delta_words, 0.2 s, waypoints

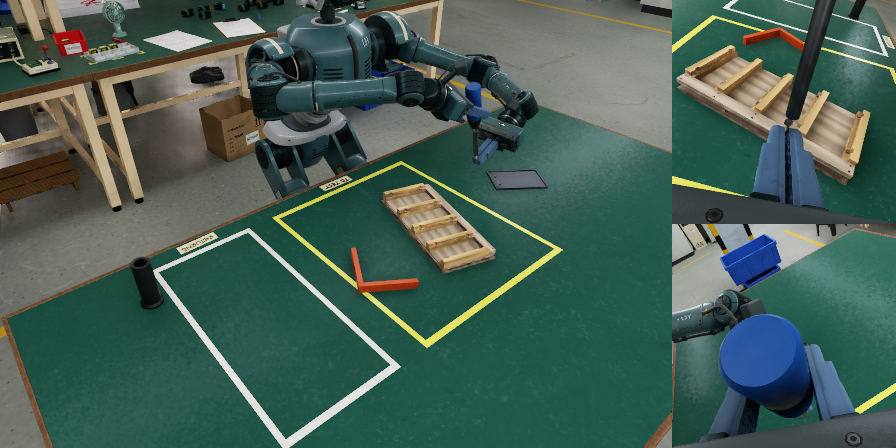R 330 489 1099, 85 38 36, 33 13 -93, 35. L 362 642 1135, -66 42 -63, -69 0 73, 2. Base. Camera 1535, -1 60 80, 100 1 0

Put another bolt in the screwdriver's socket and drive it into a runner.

R right 1 down 3 close 34 L right 0 close 2 B500500500
